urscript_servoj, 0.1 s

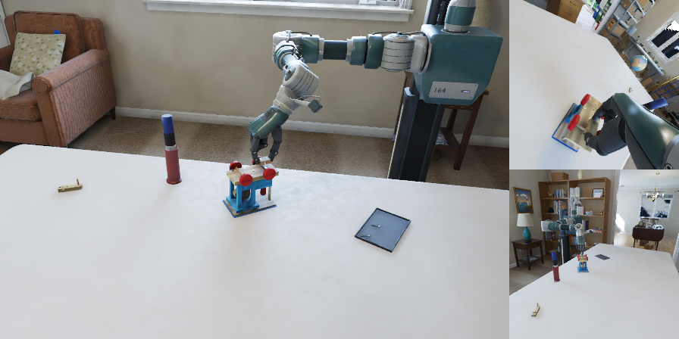R joints 92 92 -93 106 54 -78 74, 457 -530 137, 0 -1 -100, 57 -82 1, 11, tips 15 29 124, 15 66 125, 6 45 63, -10 43 56, -21 42 51. Torso joints 596. Base. Camera 1393 -425 662, -85 -12 -51, -15 99 1
servoj([1.6076, 1.6011, -1.6177, 1.8493, 0.9392, -1.3567, 1.2858])
rq_move(225)
set_thumb([0.015, 0.029, 0.124])
set_index([0.015, 0.066, 0.125])
set_middle([0.006, 0.045, 0.063])
set_ring([-0.010, 0.043, 0.056])
set_little([-0.021, 0.042, 0.051])
set_torso([0.596])
set_base([0.000, 0.000, 0.0000])

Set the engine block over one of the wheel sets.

servoj([1.6023, 1.6002, -1.6212, 1.8481, 0.9355, -1.3485, 1.2909])
rq_move(255)
set_thumb([0.016, 0.038, 0.121])
set_index([0.017, 0.056, 0.123])
set_middle([0.006, 0.044, 0.063])
set_ring([-0.010, 0.042, 0.056])
set_little([-0.021, 0.041, 0.051])
set_base([0.000, 0.000, 0.0001])
